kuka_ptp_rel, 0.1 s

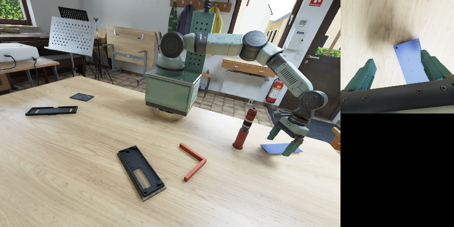R joints -101 79 -48 62 -130 -65 121, 122 556 62, 5 -12 -99, -91 -41 1, 94. Camera 804 250 458, -84 -25 -49, -35 93 12

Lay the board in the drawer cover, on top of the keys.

PTP_REL {A1 -0.53, A2 0.60, A3 0.72, A4 -1.61, A5 0.61, A6 0.75, A7 -0.45}
